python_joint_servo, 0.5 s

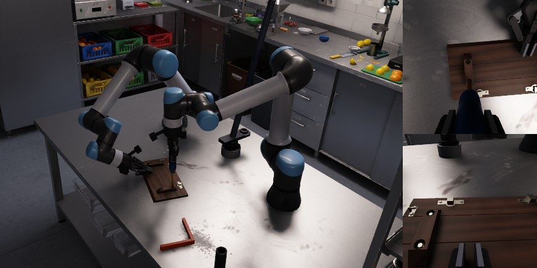R joints 13 40 89 75 62 19, 458 -74 792, -80 29 -52, 34 94 0, 10. L joints 25 2 110 112 89 2, 433 92 960, -2 -1 -100, -39 -92 2, 32. Camera 1267 1269 1892, -56 -67 -50, -79 62 5
right.servo_j([0.229, 0.706, 1.552, 1.318, 1.086, 0.329])
right.gripper.move(0.010)
left.servo_j([0.437, 0.036, 1.919, 1.948, 1.551, 0.041])
left.gripper.move(0.032)

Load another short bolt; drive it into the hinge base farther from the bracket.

right.servo_j([0.230, 0.708, 1.559, 1.334, 1.088, 0.333])
left.servo_j([0.436, 0.022, 1.892, 1.910, 1.552, 0.039])
left.gripper.move(0.023)
